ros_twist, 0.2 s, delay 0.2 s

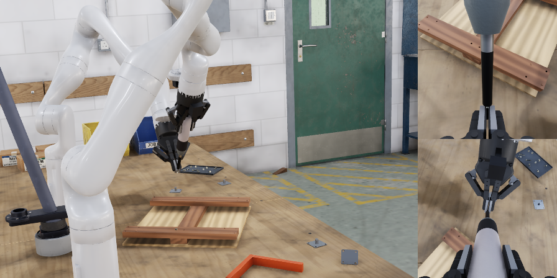R 411 133 264, 0 58 -82, 99 13 9, 32. L 411 267 111, 1 -64 -77, -100 0 0, 2. Camera -75 -1509 584, 31 93 -21, 94 -33 -5

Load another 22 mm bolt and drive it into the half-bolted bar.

right_twist: {linear: {x: -0.001, y: -0.002, z: 0.002}, angular: {x: 0.00, y: 0.00, z: 0.00}}
right_gripper: {position: 0.022}
left_twist: {linear: {x: 0.000, y: -0.001, z: -0.001}, angular: {x: 0.00, y: 0.00, z: 0.00}}
left_gripper: {position: 0.013}
